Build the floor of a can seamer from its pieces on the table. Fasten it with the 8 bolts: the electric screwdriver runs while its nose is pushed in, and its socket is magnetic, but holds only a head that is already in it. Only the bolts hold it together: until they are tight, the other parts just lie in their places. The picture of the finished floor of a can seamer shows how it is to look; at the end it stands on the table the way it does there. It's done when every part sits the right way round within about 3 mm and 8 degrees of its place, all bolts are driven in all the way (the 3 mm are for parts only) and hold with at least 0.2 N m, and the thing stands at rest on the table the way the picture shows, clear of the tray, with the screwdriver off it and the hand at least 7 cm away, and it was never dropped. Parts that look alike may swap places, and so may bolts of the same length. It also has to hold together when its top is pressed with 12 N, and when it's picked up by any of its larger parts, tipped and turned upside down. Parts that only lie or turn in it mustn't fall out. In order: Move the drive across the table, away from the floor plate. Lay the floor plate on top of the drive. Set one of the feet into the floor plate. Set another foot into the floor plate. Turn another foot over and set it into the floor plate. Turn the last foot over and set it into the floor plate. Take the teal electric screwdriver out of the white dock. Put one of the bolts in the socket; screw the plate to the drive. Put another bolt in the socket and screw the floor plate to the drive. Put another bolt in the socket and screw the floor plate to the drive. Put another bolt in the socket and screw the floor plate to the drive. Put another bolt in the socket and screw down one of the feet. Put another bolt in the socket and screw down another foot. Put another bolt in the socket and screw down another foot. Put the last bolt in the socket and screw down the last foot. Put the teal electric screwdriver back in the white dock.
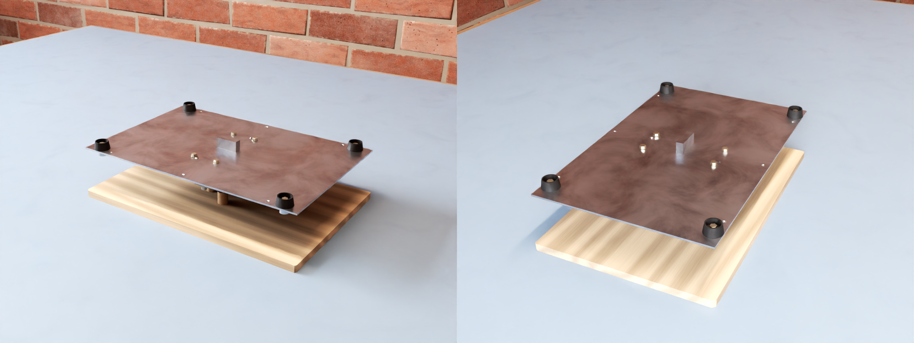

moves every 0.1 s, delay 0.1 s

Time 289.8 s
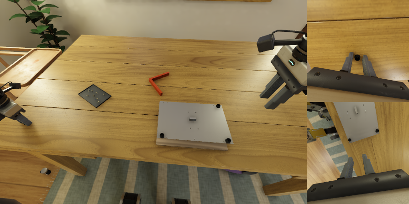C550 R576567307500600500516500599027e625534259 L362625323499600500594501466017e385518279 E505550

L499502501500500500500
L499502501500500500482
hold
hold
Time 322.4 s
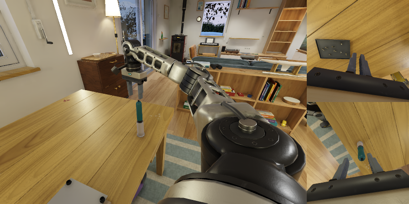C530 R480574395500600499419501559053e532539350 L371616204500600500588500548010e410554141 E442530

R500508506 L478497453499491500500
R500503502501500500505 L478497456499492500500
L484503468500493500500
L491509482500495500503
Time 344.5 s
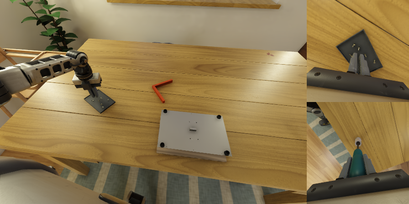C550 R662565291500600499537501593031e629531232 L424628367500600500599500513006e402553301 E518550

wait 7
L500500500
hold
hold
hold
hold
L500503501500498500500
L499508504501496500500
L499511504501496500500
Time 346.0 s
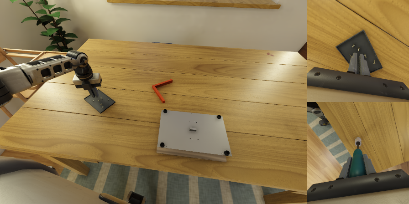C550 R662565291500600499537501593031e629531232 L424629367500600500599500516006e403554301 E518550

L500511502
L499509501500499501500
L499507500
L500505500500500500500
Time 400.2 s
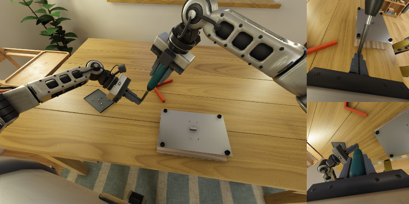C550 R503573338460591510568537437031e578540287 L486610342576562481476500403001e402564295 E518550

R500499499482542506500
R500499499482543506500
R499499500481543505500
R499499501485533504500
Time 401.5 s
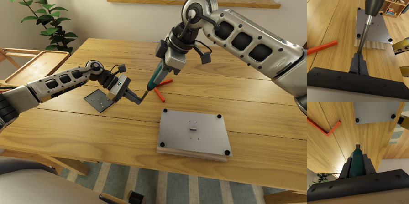C550 R503573338460591510499511401031e578541287 L487610342577561481476500403001e402564295 E518550

hold
hold
hold
R500498500
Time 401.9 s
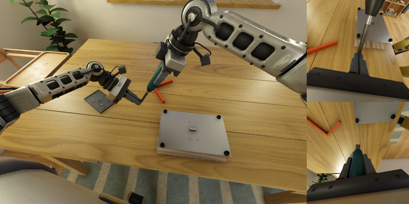C550 R503574338460591510499511401031e579538286 L487611342577561481476500403001e403565294 E518550

hold
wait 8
R500499500
R501500500 L500501499500500500515
L500501499500500500510
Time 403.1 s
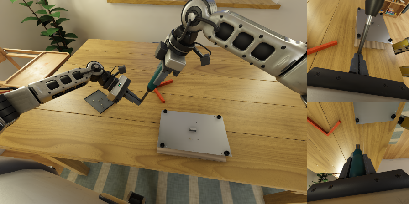C550 R503574338460591510499511401031e580539286 L487611342577561481476500403006e403565294 E518550

L500500500
hold
hold
hold
hold
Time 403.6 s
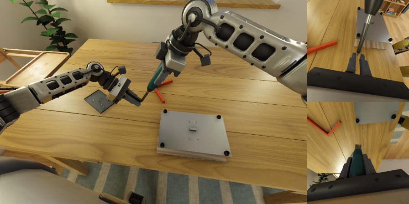C550 R503574338460591511499511401031e580539286 L486611342577561481476500403011e403565294 E518550

hold
R500498500
R501495500
R503491499
R504489498
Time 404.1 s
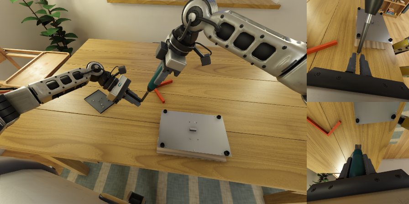C550 R504573338460591511499511401031e580538286 L487611342577561481476500403011e403565294 E518550

R503490498
R502494499
hold
hold
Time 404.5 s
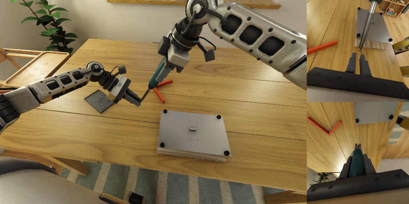C550 R505570337460591511499511401031e581537286 L487611342577561481476500403011e403565294 E518550

hold
hold
hold
hold
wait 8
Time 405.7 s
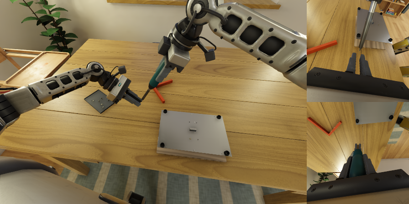C550 R505570337460591511499511401031e581537286 L487611342577561481476500403011e403565294 E518550

hold
hold
hold
hold
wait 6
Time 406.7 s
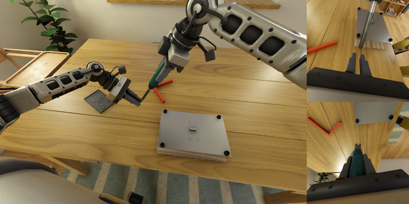C550 R505570337460591511499511401031e581537286 L487611342577561481476500403011e403565294 E518550

R504499497501499499500 L496499501
R512499495501496497500 L488498502
R522499491502492494500 L477498505500499503500
R532498489502488491500 L465500508500498508500
R538497487502485488500 L457502510499496514503
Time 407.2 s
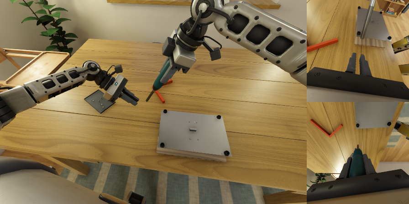C550 R512570334465593509508513401031e586535284 L479611343575564482477499403011e399561293 E518550

R542498485502483487500 L452508512498493520500
R544500484501483487500 L450513514499491524495
R546500483500482488500 L450515514500490526500
R543501482500482488500 L449514513500489526500
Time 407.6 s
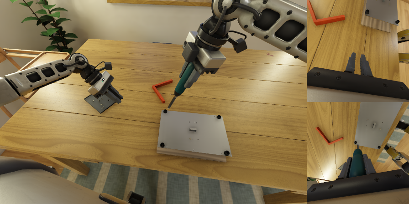C550 R530570328481598505535511407031e596531279 L458615348554583487489492401009e395554293 E518550

R539505484499482488500 L449512512501489525500
R530509489498484489500 L451512513503489525500
R517513495498488492500 L455515514504489525500
R505511499499492495500 L465518513504489522503
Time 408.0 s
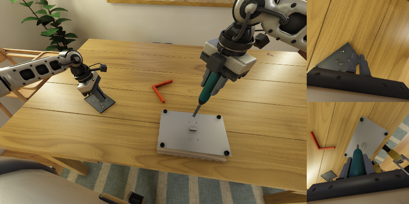C550 R545573322497600501558502419031e601530276 L437620354520598495509493401009e394551293 E518550

R500506500 L481519506503492516503
L493516502502496510500
R500499500 L499508500501498504496
hold
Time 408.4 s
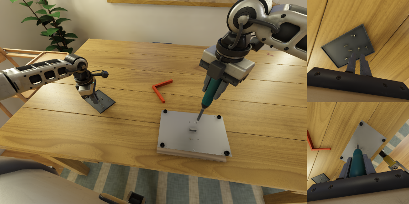C550 R546575322500600500562500422031e600531276 L429628356500600500520500402012e396553295 E518550

hold
hold
hold
hold
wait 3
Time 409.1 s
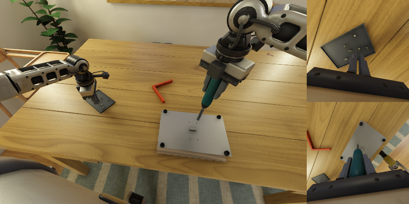C550 R546575322500600500562500422031e600531276 L429628356500600500521500402007e396553295 E518550

hold
hold
hold
hold
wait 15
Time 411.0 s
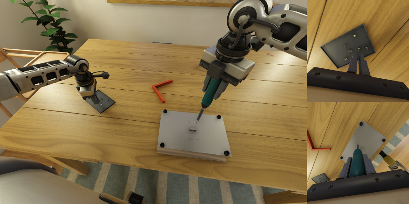C550 R546575322500600500562500422031e600531276 L429628356500600500521500402007e396553295 E518550

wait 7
L500501500
R501503501 L502506500
R502506502 L503511501
R501507501 L503512501
R500505500 L501510500
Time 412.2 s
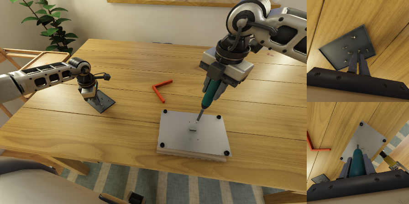C550 R546578323500600500562500422031e600532276 L430631356500600500521500402007e397555295 E518550

R500504500 L500508499
R500502500 L500506500
R500501500 L500503500
L500501500501500500503
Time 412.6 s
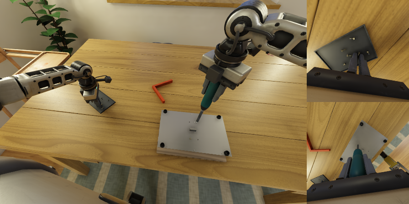C550 R546579323500600500562500422031e600533276 L430634356500600500521500402007e398556296 E518550

L500500500500500500503
L500501500500500500491
hold
hold
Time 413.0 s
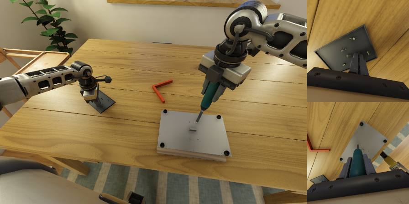C550 R546579323500600500562500422031e600533276 L430634356500600500521500402001e398556296 E518550

hold
hold
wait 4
Re499505500
hold
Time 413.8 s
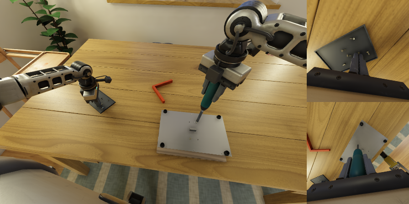C550 R546579323500600500562500422031e600534276 L430634356500600500521500402001e398556296 E518550

hold
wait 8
R500500500
R500501501
R500502501
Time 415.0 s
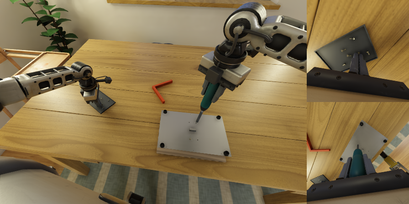C550 R546580323500600500562500422031e600535276 L430634356500600500521500402001e398556296 E518550

R499502500
hold
R500500500
hold
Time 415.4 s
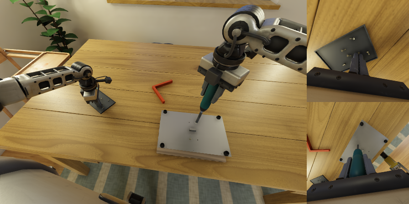C550 R546581323500600500562500422031e600535276 L430634356500600500521500402001e398556296 E518550

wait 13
R500500499
R501500498
hold
hold
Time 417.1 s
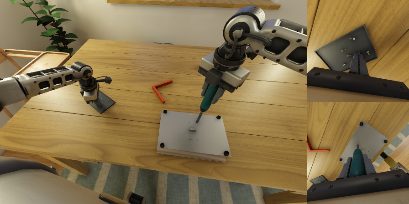C550 R546581323500600500562500422031e600536276 L430634356500600500521500402001e398556296 E518550

R500500500
hold
R500501500
R500501500
R500501500
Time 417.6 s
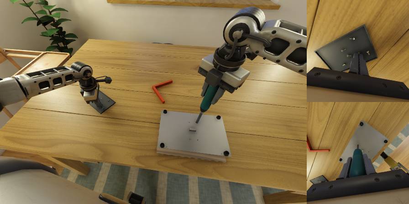C550 R546582323500600500562500422031e601536276 L430634356500600500521500402001e398556296 E518550

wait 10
R499501501
R498501502
R497501502
hold
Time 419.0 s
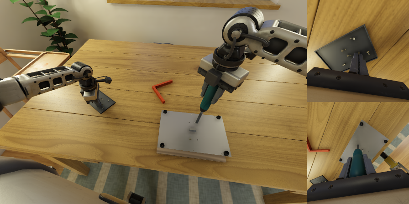C550 R546582323501600500562499422031e600536276 L430634356500600500521501402001e398556296 E518550

R500500500
hold
hold
R500500500
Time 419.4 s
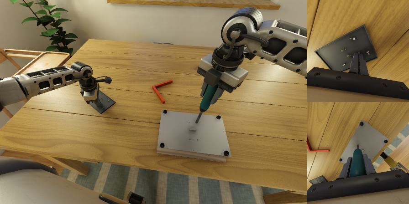C550 R546582323500600500562500422031e600536276 L430634356500600500521500402001e398556296 E518550

hold
hold
Re499505500
hold
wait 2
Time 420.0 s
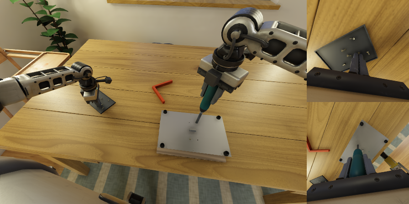C550 R546582323500600500562500422031e600537276 L430635356500600500521500402001e398556296 E518550

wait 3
R500501500
R500502500
hold
R500503500
R500504500
hold
hold
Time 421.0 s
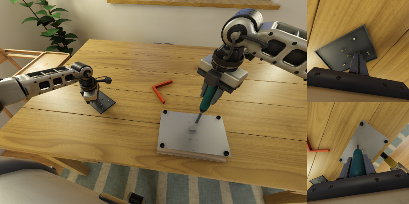C550 R546582323500600500562500422031e600537276 L430635356500600501521501402001e398556296 E518550

R500503500
hold
R500504500
hold
R500504500500500500500
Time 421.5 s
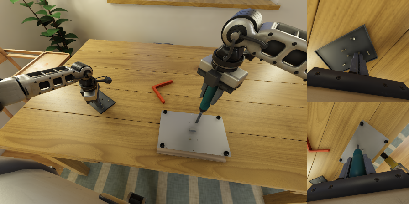C550 R546583323500600500562500422031e600538276 L430635356500600501521501402001e398557296 E518550

hold
hold
hold
hold
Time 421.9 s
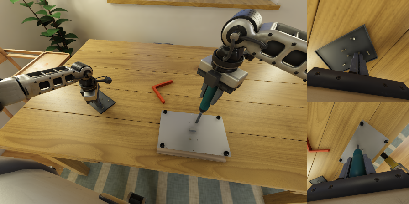C550 R546583323500600500562500422031e600538276 L430635356500600501521501402001e398557296 E518550

R500504500
hold
hold
R500504500
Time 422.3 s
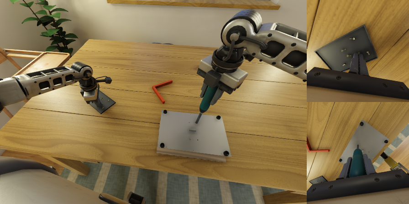C550 R546583323500600500562500422031e600538276 L430635356500600501521501402001e398557296 E518550

hold
R500504500
hold
R500504500
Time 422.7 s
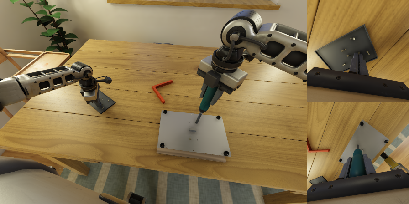C550 R546583323500600500562500422031e600538276 L430635356500600501521501402001e398557296 E518550

hold
R500504500
hold
R500505500
